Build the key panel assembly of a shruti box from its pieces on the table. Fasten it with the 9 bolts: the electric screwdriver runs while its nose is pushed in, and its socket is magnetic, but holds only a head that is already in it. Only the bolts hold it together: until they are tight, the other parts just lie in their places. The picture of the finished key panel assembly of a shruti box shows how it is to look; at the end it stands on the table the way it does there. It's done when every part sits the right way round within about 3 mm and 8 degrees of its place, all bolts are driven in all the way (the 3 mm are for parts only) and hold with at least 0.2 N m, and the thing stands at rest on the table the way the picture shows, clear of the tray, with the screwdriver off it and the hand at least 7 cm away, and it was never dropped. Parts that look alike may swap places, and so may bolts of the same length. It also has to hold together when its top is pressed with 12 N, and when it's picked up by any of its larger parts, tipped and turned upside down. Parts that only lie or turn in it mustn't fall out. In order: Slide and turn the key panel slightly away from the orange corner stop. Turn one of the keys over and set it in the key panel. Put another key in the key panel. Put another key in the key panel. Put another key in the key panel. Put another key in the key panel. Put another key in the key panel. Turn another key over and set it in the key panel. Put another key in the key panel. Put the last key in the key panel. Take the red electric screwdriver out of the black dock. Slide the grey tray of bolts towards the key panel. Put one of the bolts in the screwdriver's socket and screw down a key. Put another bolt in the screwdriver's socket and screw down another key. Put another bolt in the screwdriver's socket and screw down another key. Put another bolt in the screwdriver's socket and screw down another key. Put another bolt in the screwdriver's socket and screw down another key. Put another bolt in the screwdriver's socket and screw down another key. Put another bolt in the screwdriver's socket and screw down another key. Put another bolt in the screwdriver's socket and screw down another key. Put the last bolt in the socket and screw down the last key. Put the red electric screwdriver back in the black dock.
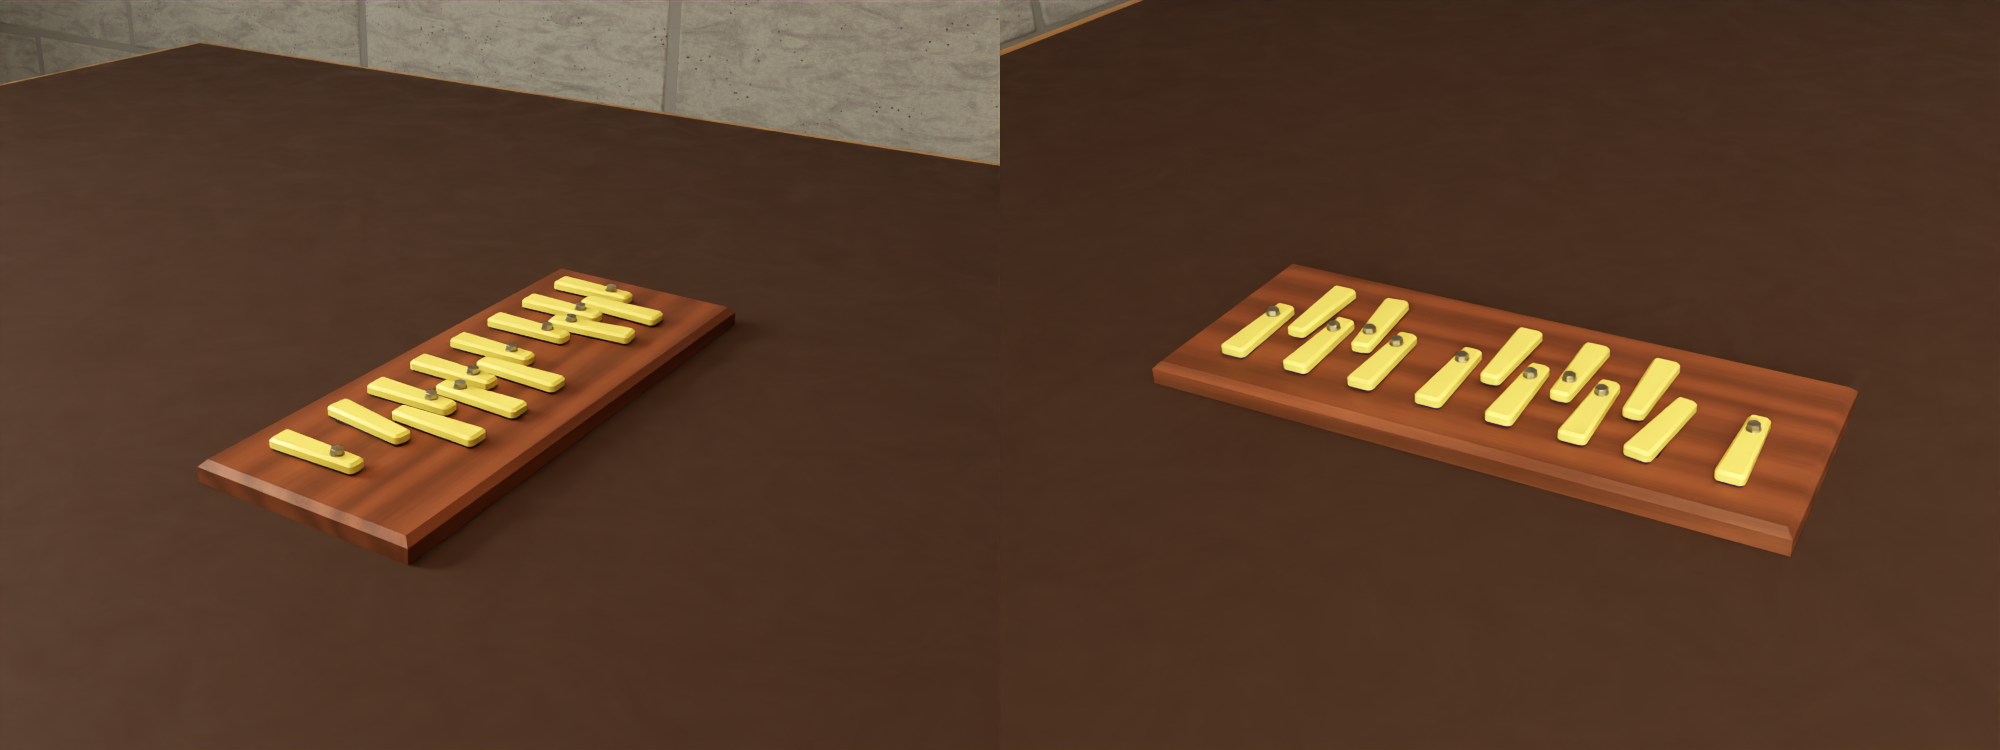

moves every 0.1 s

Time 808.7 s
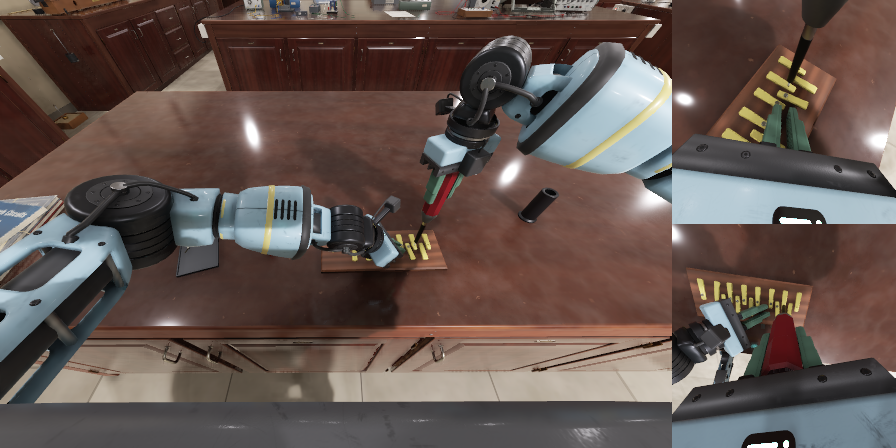C550 R552579331500600500592500538033e610539283 L541619327565571527538500408009e434555294 E500550

hold
hold
R499499500
R499500500
hold
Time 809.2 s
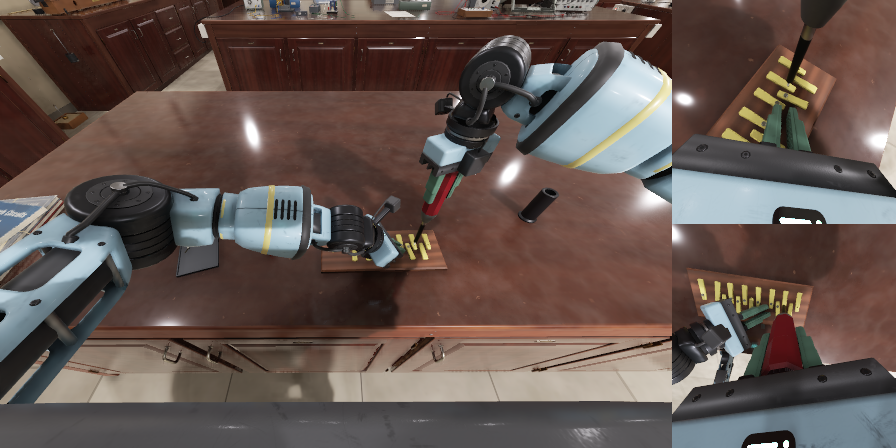C550 R551579331500600500592500538033e610539283 L541619327565571527538500408009e434555294 E500550

R500500500
R500500500
R500501499
hold
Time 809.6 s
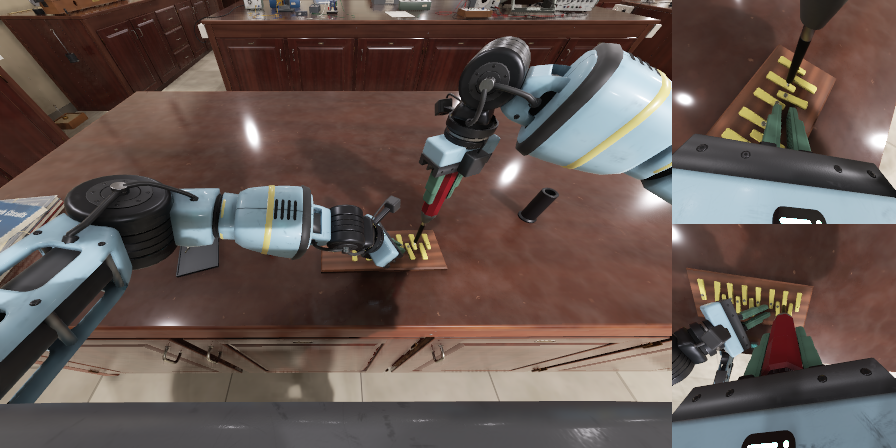C550 R551579331500600500592500538033e610539283 L541619327565571527538500408009e434555294 E500550

R500499500
hold
hold
hold
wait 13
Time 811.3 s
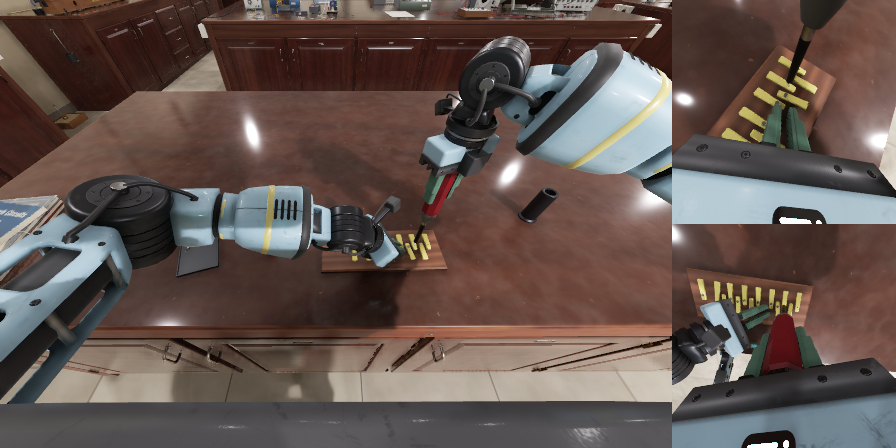C550 R551579331500600500592500538033e610539283 L541619327565571527538500408009e434555294 E500550

R501498499
R501497499
hold
hold
R500499500
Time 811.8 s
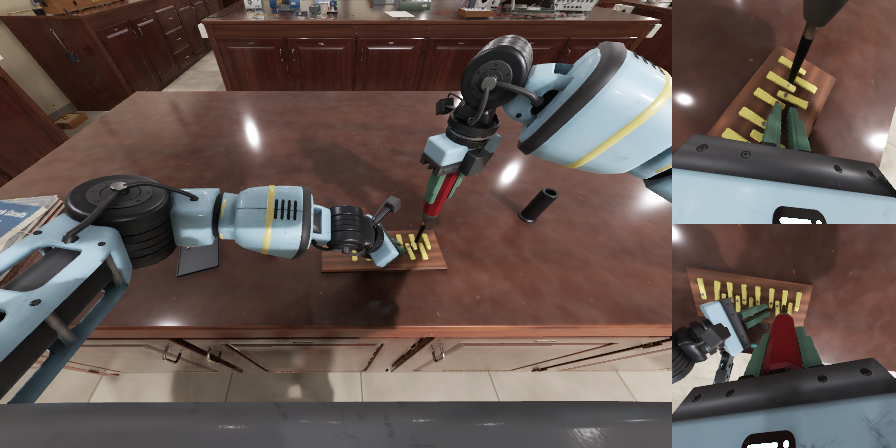C550 R552578331500600500592500538033e610539283 L541619327565571527538500408009e434555294 E500550

R500500500
hold
R500500499
hold
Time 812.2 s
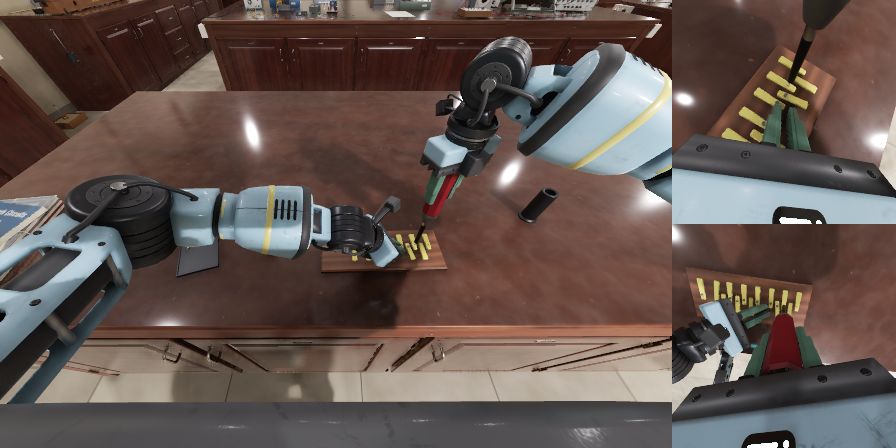C550 R552579331500600500592500538033e610539282 L541619327565571527538500408009e434555294 E500550

R500500500
R500500500
R500501500
hold
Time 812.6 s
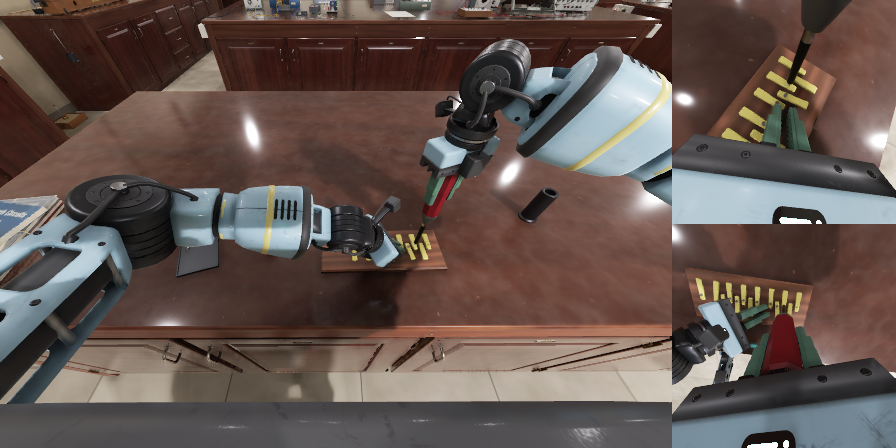C550 R552580331500600500592500538033e610539282 L541619327565571527538500408009e434555294 E500550

R500501500
hold
R500500499
R500500499
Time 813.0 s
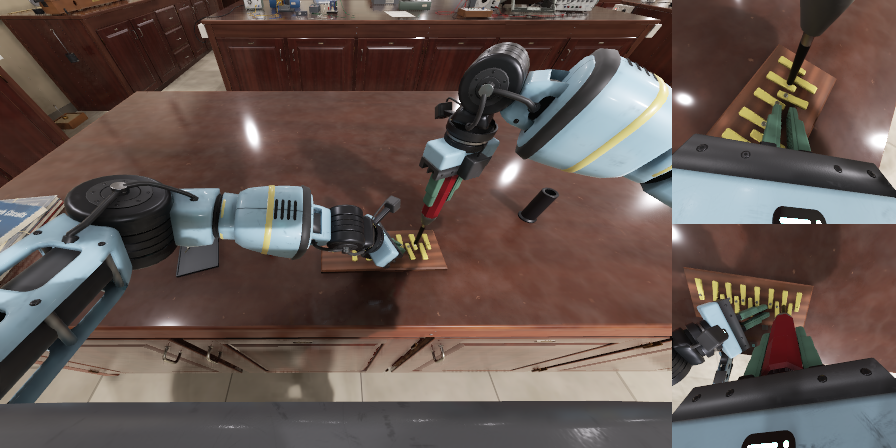C550 R552580331500600500592500538033e611540282 L541619327565571527538500408009e434555294 E500550

R500501500
R500501500
R500501500
R500499500
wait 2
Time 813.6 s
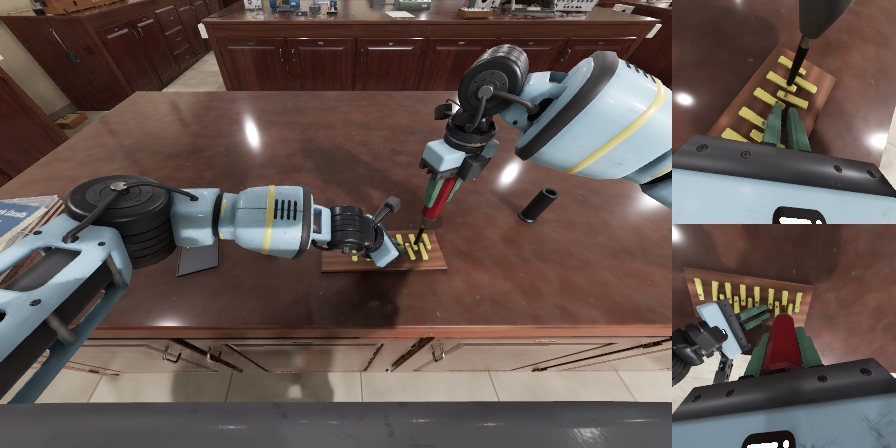C550 R552581331499600500592501538033e611540282 L541619327565571527538500408009e434555294 E500550

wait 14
R500501500
R500503500
R500504500
R500504500
R500504501
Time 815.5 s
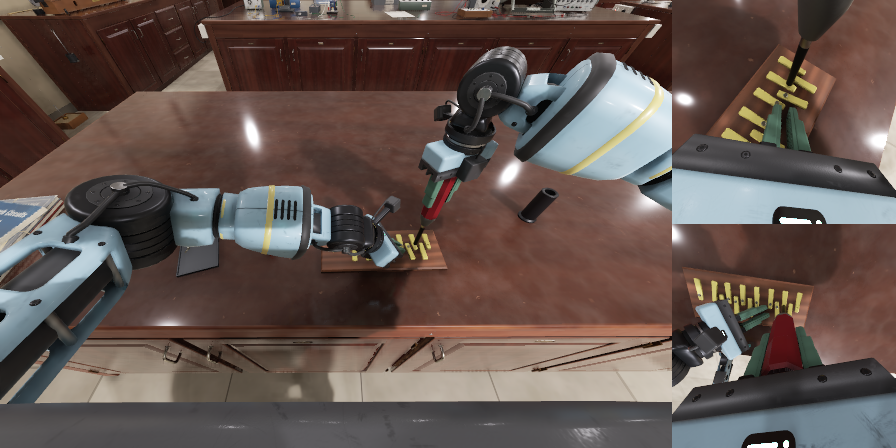C550 R552581331500600500592500538033e611540283 L541619327565571527538500408009e434555294 E500550

R500504500
R500504500
R500505500
hold
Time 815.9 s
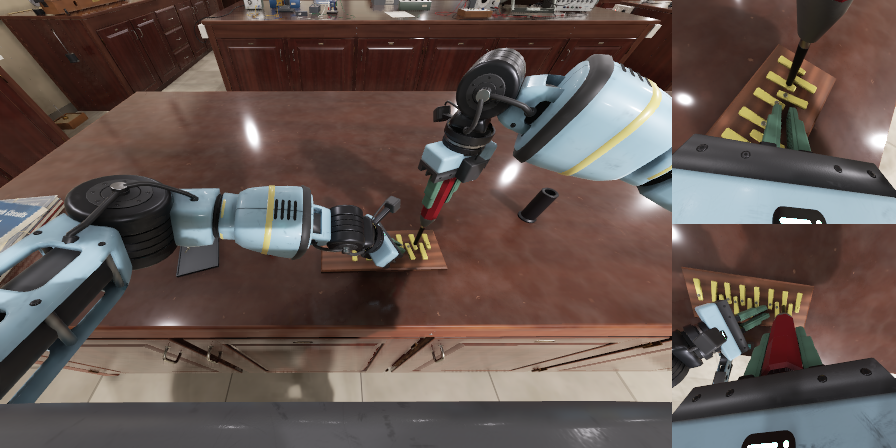C550 R552582331500600500592500538033e611540283 L541619327565571527538500408009e434555294 E500550

hold
hold
hold
R500505500
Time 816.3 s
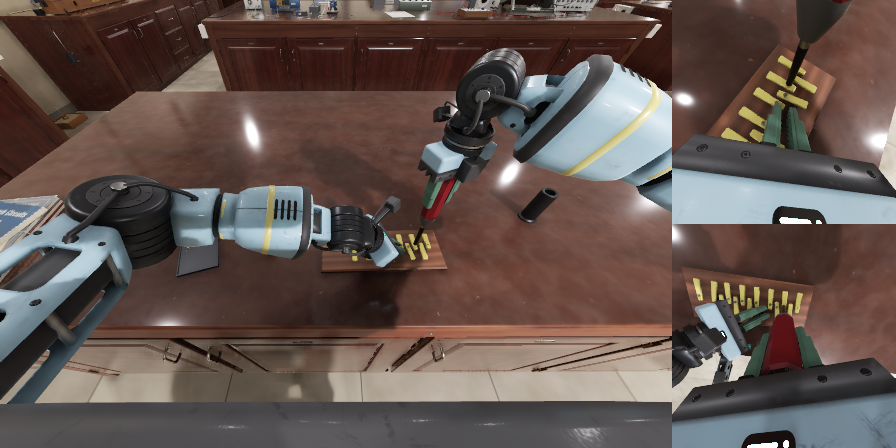C550 R552582331500600500592500538033e611541283 L541619327565571527538500408009e434555294 E500550

hold
hold
hold
hold
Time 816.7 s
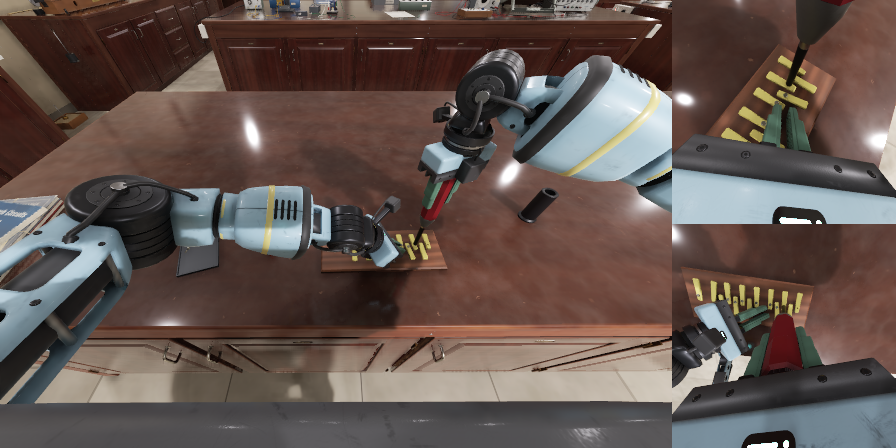C550 R552582331500600500592500538033e611541283 L541619327565571527538500408009e434555294 E500550

R500505501
hold
hold
hold
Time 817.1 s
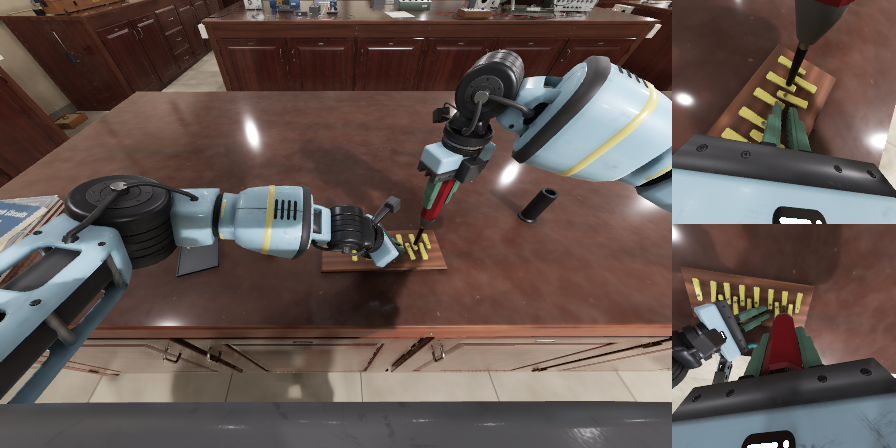C550 R552582331500600500592500538033e610541283 L541619327565571527538500408009e434555294 E500550

hold
R500505500
hold
hold
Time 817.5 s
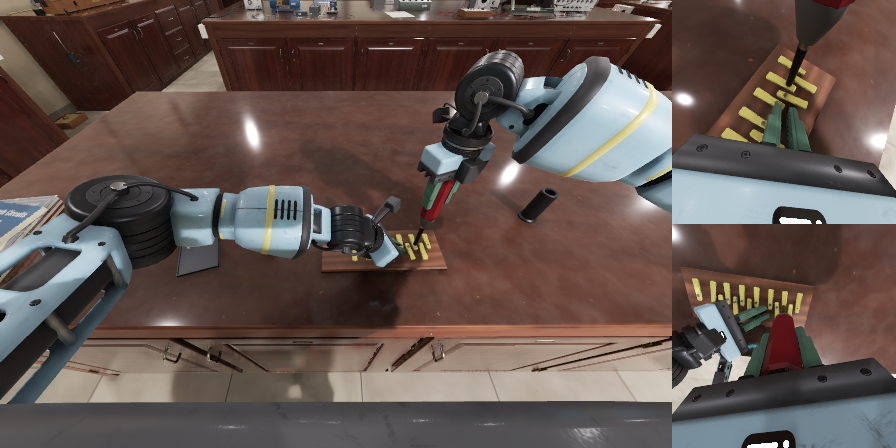C550 R552582331500600500592500538033e610541283 L541619327565571527538500408009e434555294 E500550

hold
hold
hold
hold
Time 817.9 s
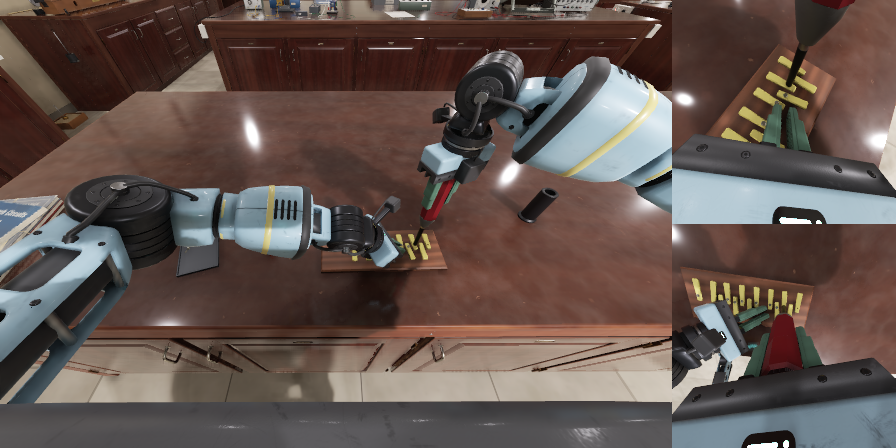C550 R552583331500600500592500538033e610541283 L541619327565571527538500408009e434555294 E500550

hold
Re495530502
hold
hold
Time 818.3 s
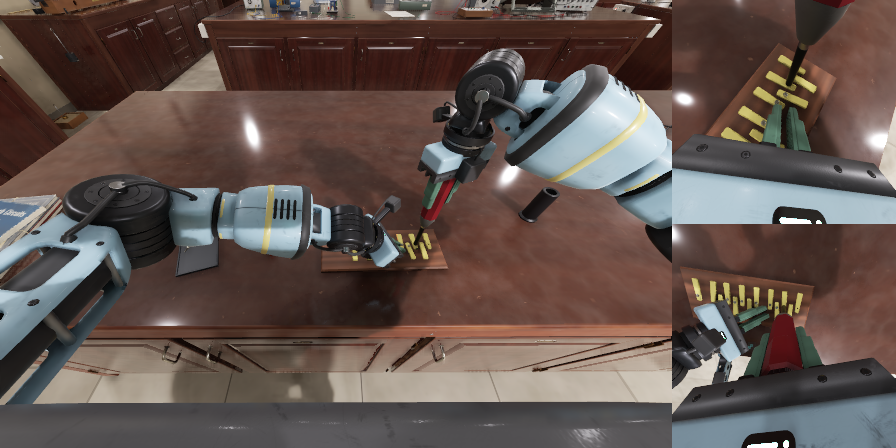C550 R552582331500600500592500538033e609547283 L541618327565571527538500408009e434555294 E500550

hold
R500505500
hold
hold
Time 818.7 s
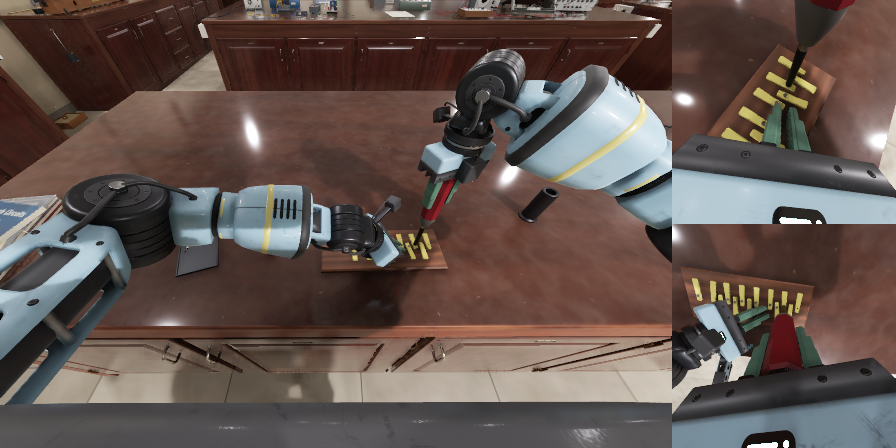C550 R552582331500600500592500538033e609547283 L541618327565571527538500408009e434555294 E500550

R500505500
hold
R500505500
hold
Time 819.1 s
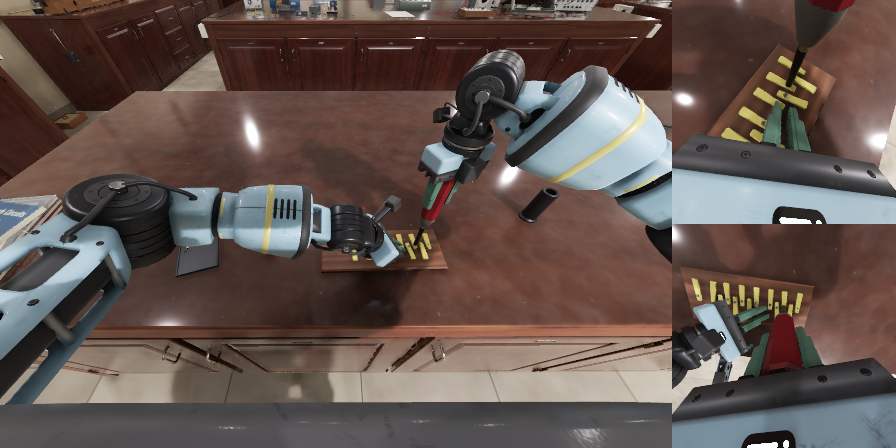C550 R552582331500600500592500538033e609547283 L541618327565571527538500408009e434555294 E500550

R500505501
hold
R500505500
R500505500
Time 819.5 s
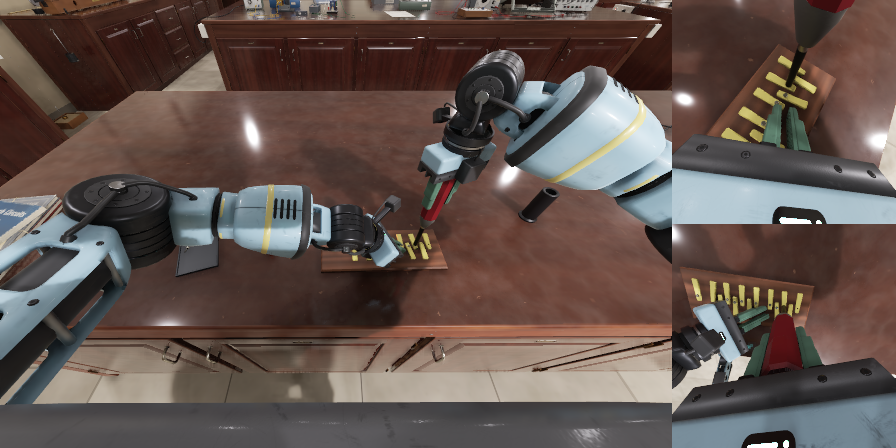C550 R552582331500600500592500538033e609547283 L541618327565571527538500408009e434555294 E500550

hold
hold
R500505500
hold
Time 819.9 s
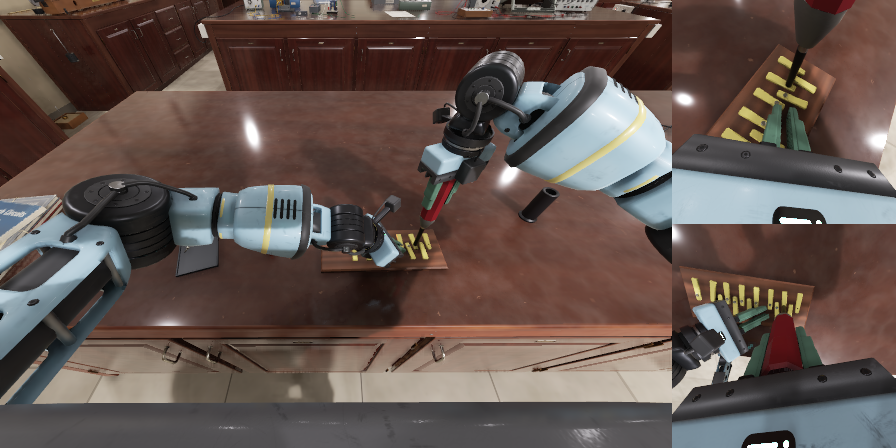C550 R552582331500600500592500539033e609547283 L541618327565571527538500408009e434555294 E500550

hold
R500506501
hold
R500505500
